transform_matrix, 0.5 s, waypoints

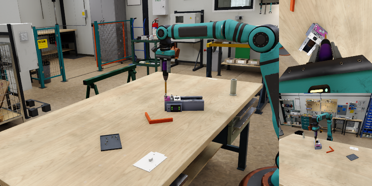R 781 -159 999, 1 0 -100, 97 -26 1, 35. Base. Camera 182 1325 1361, 45 -84 -30, -89 -45 -5
matrix: 0.260 0.965 0.013 0.781 0.966 -0.260 0.003 -0.159 0.006 0.012 -1.000 0.999; gripper: 0.035
base: 0.000 0.000 0.000

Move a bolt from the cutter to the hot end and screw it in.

matrix: 0.260 0.966 0.013 0.759 0.966 -0.260 0.012 -0.170 0.015 0.010 -1.000 1.022; gripper: 0.000
